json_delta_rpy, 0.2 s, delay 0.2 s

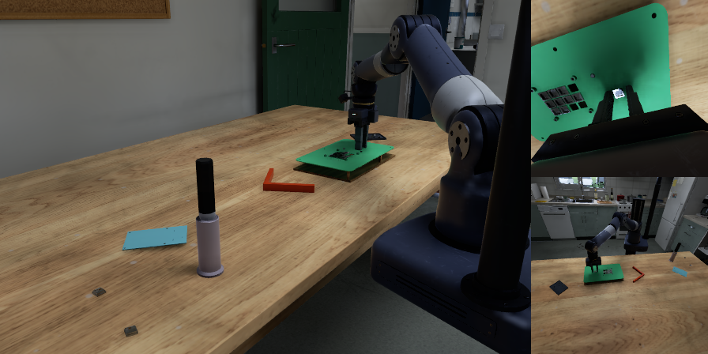R 637 -305 44, 0 0 -100, 32 -95 0, 25. Base. Camera -328 726 417, 78 -54 -33, -57 -82 -1

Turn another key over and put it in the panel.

{"arm": {"position": {"x": -0.6, "y": -0.5, "z": 2.1}}}
